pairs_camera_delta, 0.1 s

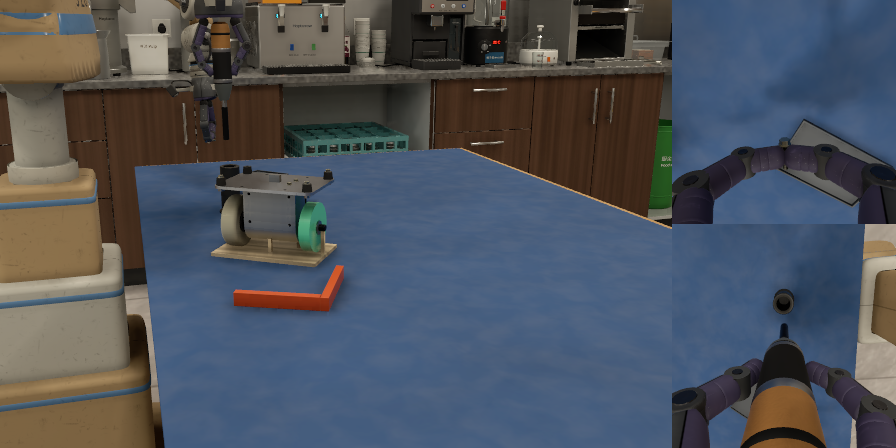R -223 -305 1425, 2 96 29, -99 6 -15, 29, tips 0 -23 146, 0 23 146. L -291 -189 1683, 8 99 15, 0 -15 99, 0, tips 0 8 130, 0 -6 131. Base. Camera 1139, 0 -96 -27

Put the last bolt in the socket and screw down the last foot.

R: position x=+0 y=-1 z=-1 grip=-15 thumb thumb_x=+0 thumb_y=+24 thumb_z=-10 index index_x=+0 index_y=-34 index_z=-17 | L: position x=+6 y=+8 z=-23 rotation rx=-10.1 ry=-13.0 rz=-5.2 grip=+1 thumb thumb_x=+0 thumb_y=-5 thumb_z=-3 index index_x=+0 index_y=+10 index_z=-6 | base forward=+0 left=+0 turn_left=+0.0
